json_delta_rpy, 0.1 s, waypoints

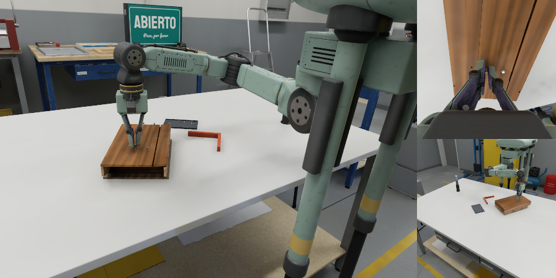R 604 321 95, -1 -1 -100, -38 -92 1, 5. Base. Camera -174 598 460, 75 -53 -40, -56 -83 5

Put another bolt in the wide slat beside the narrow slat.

{"arm": {"position": {"x": 0.1, "y": -0.1, "z": -0.9}, "rotation": {"roll": 0.4, "pitch": -0.2, "yaw": 0.0}}, "base": {"forward": 0.0, "left": 0.2, "turn_left": 0.0}}
